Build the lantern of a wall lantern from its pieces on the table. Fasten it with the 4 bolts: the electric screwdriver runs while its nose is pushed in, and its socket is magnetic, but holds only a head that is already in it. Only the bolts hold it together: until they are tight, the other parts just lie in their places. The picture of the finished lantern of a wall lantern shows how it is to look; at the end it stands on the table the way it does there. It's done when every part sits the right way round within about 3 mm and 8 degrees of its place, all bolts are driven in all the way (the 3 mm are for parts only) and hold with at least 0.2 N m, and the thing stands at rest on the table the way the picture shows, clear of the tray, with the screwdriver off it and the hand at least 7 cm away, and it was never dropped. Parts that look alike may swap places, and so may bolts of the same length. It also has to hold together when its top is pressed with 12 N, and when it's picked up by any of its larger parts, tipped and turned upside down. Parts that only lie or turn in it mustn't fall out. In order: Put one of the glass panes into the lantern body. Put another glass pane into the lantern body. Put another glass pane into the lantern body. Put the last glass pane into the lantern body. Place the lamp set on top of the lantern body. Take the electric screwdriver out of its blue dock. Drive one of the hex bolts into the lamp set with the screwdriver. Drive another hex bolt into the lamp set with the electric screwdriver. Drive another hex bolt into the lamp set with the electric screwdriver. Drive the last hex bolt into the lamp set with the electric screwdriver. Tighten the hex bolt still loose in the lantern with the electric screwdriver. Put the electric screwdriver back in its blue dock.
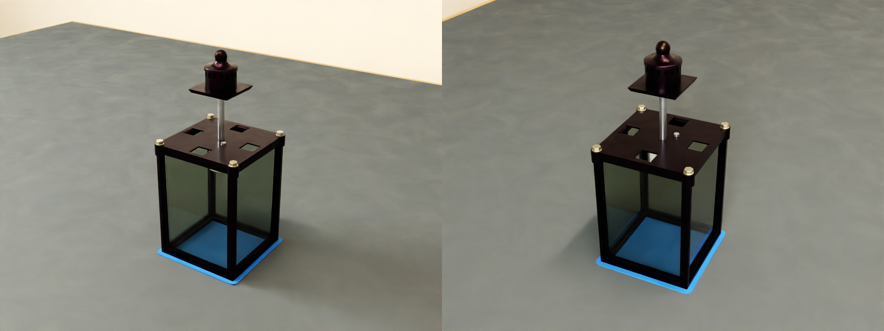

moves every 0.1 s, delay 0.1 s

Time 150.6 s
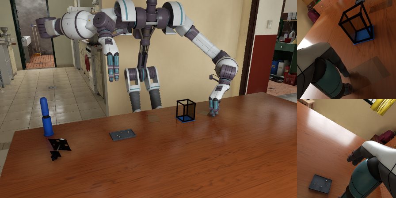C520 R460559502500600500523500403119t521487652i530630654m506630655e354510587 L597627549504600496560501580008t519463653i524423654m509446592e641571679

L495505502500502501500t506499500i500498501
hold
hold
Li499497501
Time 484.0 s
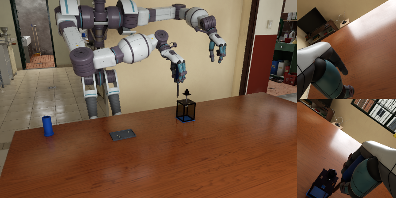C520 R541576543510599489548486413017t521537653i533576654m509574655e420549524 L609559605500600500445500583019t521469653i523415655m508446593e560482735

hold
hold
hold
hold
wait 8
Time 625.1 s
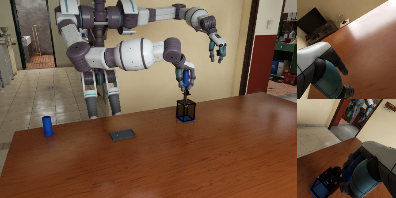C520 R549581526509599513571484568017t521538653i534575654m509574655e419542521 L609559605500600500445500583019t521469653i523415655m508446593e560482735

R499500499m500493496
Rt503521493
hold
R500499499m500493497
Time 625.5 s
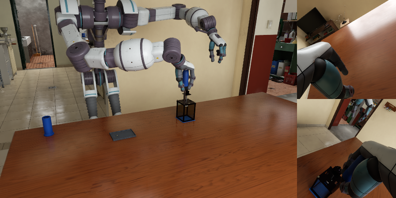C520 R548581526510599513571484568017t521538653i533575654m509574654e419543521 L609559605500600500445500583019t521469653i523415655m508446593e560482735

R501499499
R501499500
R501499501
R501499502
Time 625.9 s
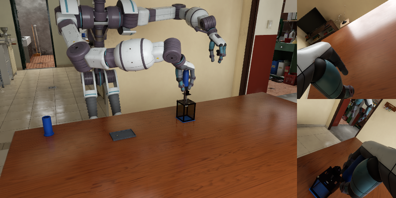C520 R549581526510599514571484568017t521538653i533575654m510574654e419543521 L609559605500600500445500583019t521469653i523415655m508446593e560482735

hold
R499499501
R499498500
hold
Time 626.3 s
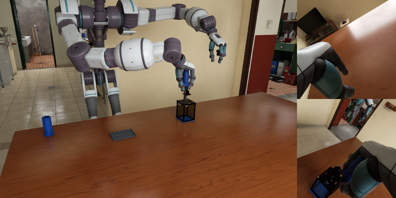C520 R549581526509599513571484568017t521537653i533575654m510574654e419543521 L609559605500600500445500583019t521469653i523415655m508446593e560482735

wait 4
R499500500
hold
R500501499
R500501500
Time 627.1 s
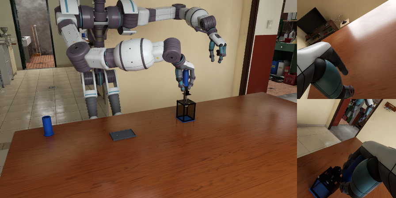C520 R548581526510599513571484568017t521537653i533575654m510574654e419543521 L609559605500600500445500583019t521469653i523415655m508446593e560482735

R500501500
R500499500
hold
hold
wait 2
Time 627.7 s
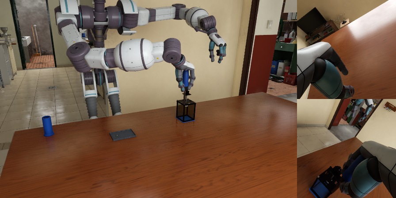C520 R548581526510599513571484568017t521538653i533575654m510574654e419543521 L609559605500600500445500583019t521469653i523415655m508446593e560482735

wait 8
R500500500
R500501500
R500502500
R499503499
R500504499
hold
Rt503521494
R500503499
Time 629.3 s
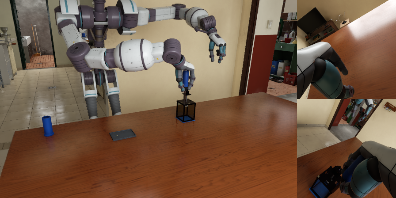C520 R548582526510599514571484568017t521538653i533575654m510574654e419543521 L609559605500600500445500583019t521469653i523415655m508446593e560482735

hold
hold
hold
R499504500
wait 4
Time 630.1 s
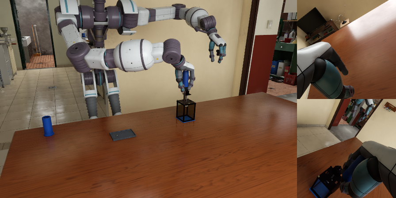C520 R548582526510599513571484568017t521538653i533575654m510574654e419543521 L609559605500600500445500583019t521469653i523415655m508446593e560482735

hold
hold
R500504500
hold
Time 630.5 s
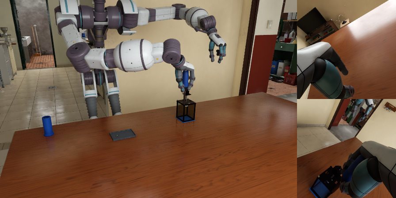C520 R548582526510599513571484568017t521538653i533575654m510574654e419543521 L609559605500600500445500583019t521469653i523415655m508446593e560482735

hold
hold
hold
R500504499
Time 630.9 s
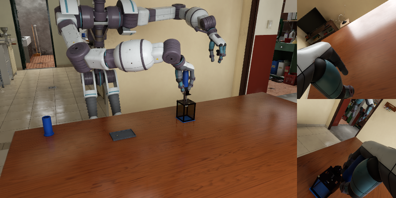C520 R548582526510599513571484568017t521538653i533575654m510574654e419543521 L609559605500600500445500583019t521469653i523415655m508446593e560482735

hold
hold
hold
hold
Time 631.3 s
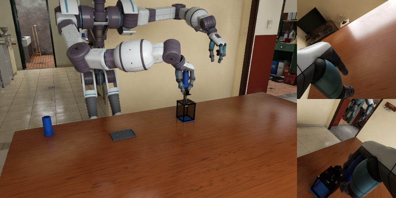C520 R548582526510599513571484568017t521538653i533575654m510574654e419543521 L609559606500600500445500583019t521469653i523415655m508446593e560482735

R500504500
hold
hold
R500504500
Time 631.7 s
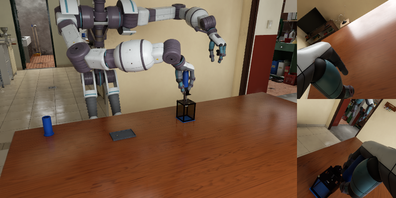C520 R548582526510599513571484568017t521538653i533575654m510574654e419543521 L609559605500600500445500583019t521469653i523415655m508446593e560482735

hold
Rm499494497
R500504499
hold
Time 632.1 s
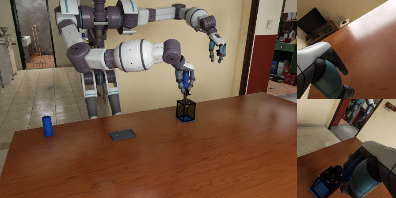C520 R548583526510599513571484568017t521538653i533575654m509574654e419544521 L609559605500600500445500583019t521469653i523415655m508446593e560482735

Rm500493497
R499504500
hold
R499505499
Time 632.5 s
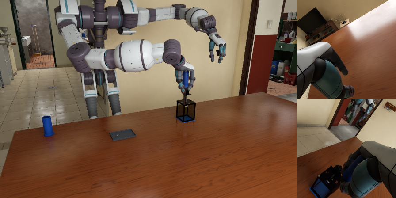C520 R548583526510599513571484568016t521538653i533575654m509574654e419544521 L609559606500600500445500583019t521469653i523415655m508446593e560482735

R500505499
hold
hold
hold
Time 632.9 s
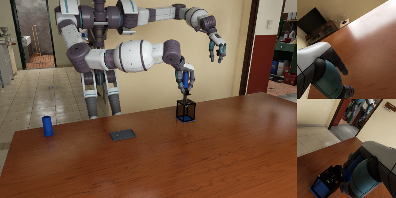C520 R548583526510599513571484568016t521538653i533575654m509574654e419544521 L609559606500600500445500583019t521469653i523415655m508446593e560482735

hold
hold
Rt507520494
Rt510520494m499490496
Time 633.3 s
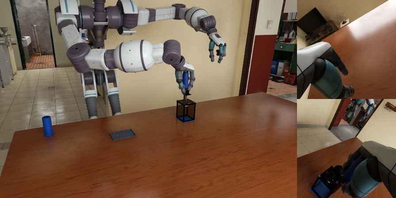C520 R548583526509599514571484569016t516538652i534574654m510576655e419544522 L609559606500600500445500583019t521469653i523415655m508446593e560482735

hold
hold
Rm499492497
Ri497485494
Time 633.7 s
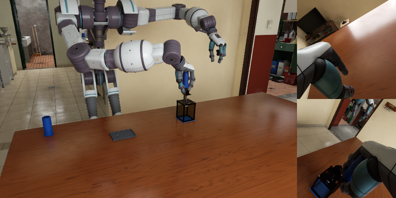C520 R548583526510599514571484568017t519538653i533575654m509574655e419544522 L609559605500600500445500583019t521469653i523415655m508446593e560482735

hold
hold
R500503499t507521493
R499501498
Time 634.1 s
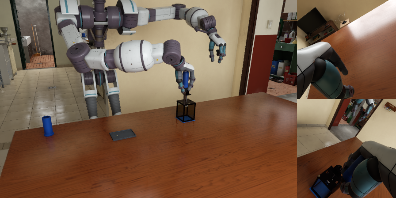C520 R548583526510599514571484568017t520538653i533575654m509574655e419544522 L609559606500600500445500583019t521469653i523415655m508446593e560482735

R496501496502500496500
R491502492506501492500
R487504489510501488500
R486504488512500486500m500493497
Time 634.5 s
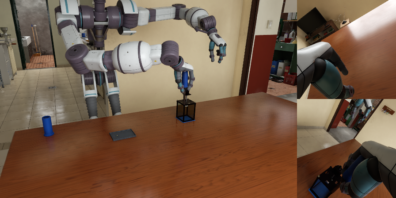C520 R547582525515597517570478568017t521538653i533575654m509574655e416547521 L609559606500600500445500583019t521469653i523415655m508446593e560482735

R486506487512500485500
R486507487512500486500
R487507489511500486500t505521494
R488506490510500488500
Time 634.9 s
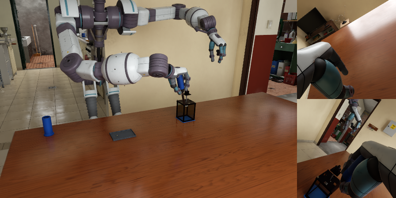C520 R543583521533589532564454562017t522538653i533576654m509574655e409558525 L609559605500600500445501583019t521469653i523415655m508446593e560482735

R491503493507500491500e492512506
R496498496
R500493500m500494497
R501492501t504521493
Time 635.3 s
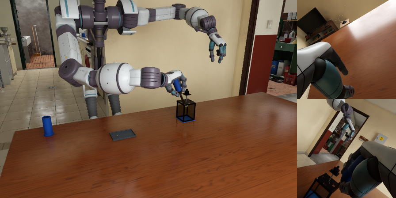C520 R540584518544580541557440556017t522537653i533576654m509573655e405564528 L609559605500600500445500583019t521469653i523415655m508446593e560482735

R500493501
hold
hold
Rt503521493
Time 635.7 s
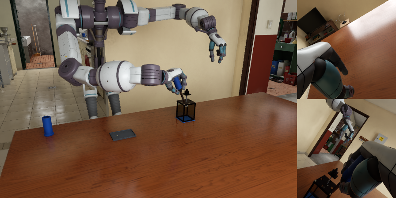C520 R540582519544580541557440556017t522537653i533576654m510573655e405563527 L609559605500600500445500583019t521469653i523415655m508446593e560482735

hold
hold
hold
hold
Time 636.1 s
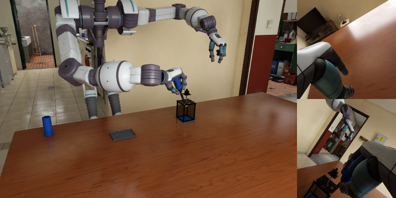C520 R540582518544580541557440556017t522537653i533576654m510573655e405563527 L609559605500600500445500583019t521469653i523415655m508446593e560482735

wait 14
Ri498485494
hold
Rt503521493
hold
hold
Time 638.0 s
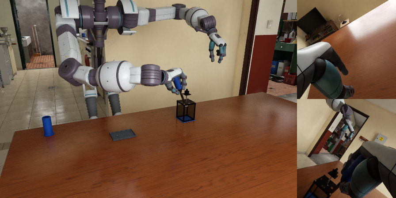C520 R540582518544580541557440556017t521537653i533575654m510573655e405563527 L609559605500600500445500583019t521469653i523415655m508446593e560482735

hold
hold
Rt503521494
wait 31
R500498500
R499494500500501500500
R496491500501503501500
R489491498501506502500
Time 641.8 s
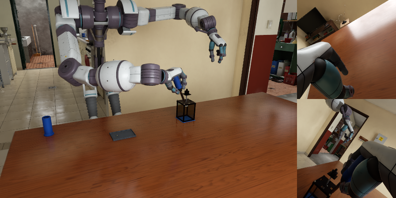C520 R540581518544580541557440556017t521537653i533575654m510573655e405563527 L609559605500600500445500583019t521469653i523415655m508446593e560482735

R481495495501510503500
R473499492501515504500
R466503492502520505500
R461506490502524506500e431511498
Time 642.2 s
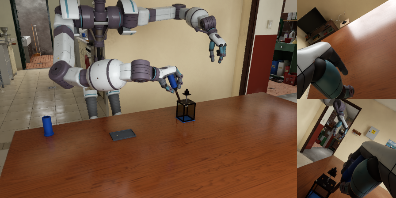C520 R532579516546582535569443545017t521537653i533575654m510574655e393566525 L609559605500600500445500583019t521469653i523415655m508446593e560482735

R458509489503527507500
R458510489503528507500
R458510489503527507500
R460510489502527508500
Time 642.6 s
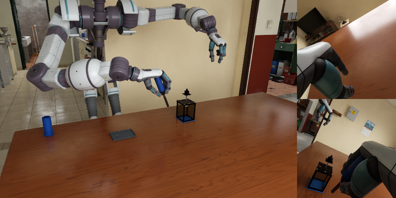C520 R516583511547586520585450514017t521537653i533575654m510574655e366569525 L609559605500600500445501583019t521469653i523415655m508446593e560482735

R461509488502527508500
R463509488502527507500
R464510487502527507500m499494497
R464509486502528508500
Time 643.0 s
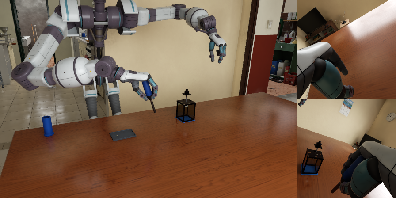C520 R500588505543590506589459479017t521537653i533575654m510574655e345568527 L609559605500600500445500583019t521469653i523415655m508446593e560482735

R464510486502528509500
R465510485502528509500
R467511485502528509500
R467511483502528509500
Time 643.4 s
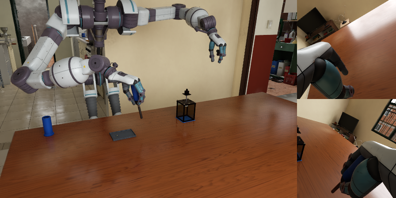C520 R485592499533594495579470446017t521537653i533575654m509574654e338576536 L609559605500600500445500583019t521469653i523415655m508446593e560482735

R467511483502528509500
R467511481502528509500
R470510482502526509500
R475509484501522508500
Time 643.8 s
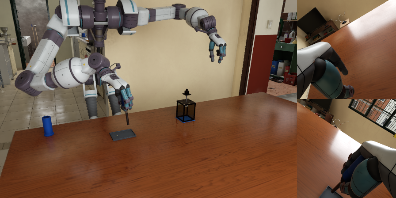C520 R472596491519597488555479419017t521537653i533575654m509574654e338582543 L609559605500600500445500583019t521469653i523415655m508446593e560482735

R480507488501517506500
R486507492501512505500e506502500
R491505495501507504500
hold
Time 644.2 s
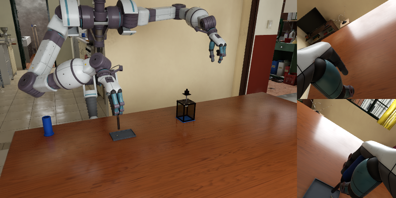C520 R464599486510599487538484409017t521537653i533575654m509574654e341585545 L609559605500600500445500583019t521469653i523415655m508446593e560482735

hold
hold
R500499500
hold
R500499500500501500500
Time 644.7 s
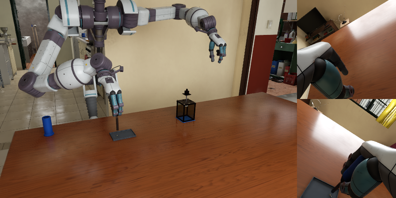C520 R463600486508599487537485408017t521537653i533575654m509574654e341584544 L609559605500600500445500583019t521469653i523415655m508446593e560482735

hold
hold
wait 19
R500500500
R500503500
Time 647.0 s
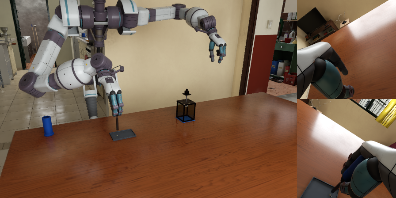C520 R463600486508599487536485408017t521537653i533575654m509574654e342585544 L609559605500600500445500583019t521469653i523415655m508446593e560482735

R500505500
R499506500
R499505500
R499506500
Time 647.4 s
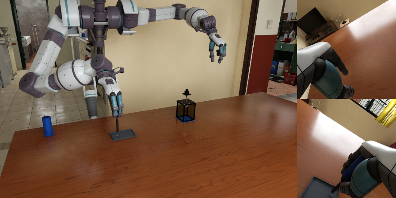C520 R463602486508599487536485408017t521537653i533575654m509574654e341585545 L609559605500600500445500583019t521469653i523415655m508446593e560482735

R499506500499500500500
R500506501
R500505501
R500504501m500494498
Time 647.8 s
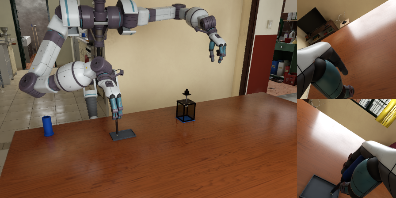C520 R463604486508599486536484408017t521537653i533575654m509574654e341586546 L609559605500600500445500583019t521469653i523415655m508446593e560482735

R500503500
R500503500500500501500
R500502500
R499502500
